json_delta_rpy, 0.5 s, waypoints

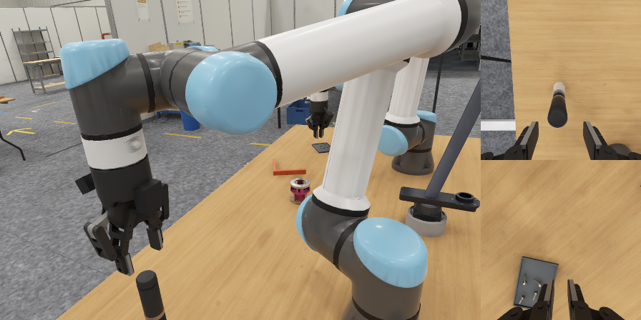R 448 -450 104, 0 0 -100, 67 74 0, 17. L 386 667 283, 1 0 -100, 0 -100 0, 56. Camera 34 938 586, 48 -79 -38, -87 -49 -8

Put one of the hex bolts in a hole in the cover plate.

{"right": {"position": {"x": 11.6, "y": -78.7, "z": -36.1}, "rotation": {"roll": -0.5, "pitch": -0.2, "yaw": -20.7}}, "left": {"position": {"x": 0.0, "y": 0.1, "z": 0.0}, "rotation": {"roll": 0.0, "pitch": 0.1, "yaw": 0.0}}}
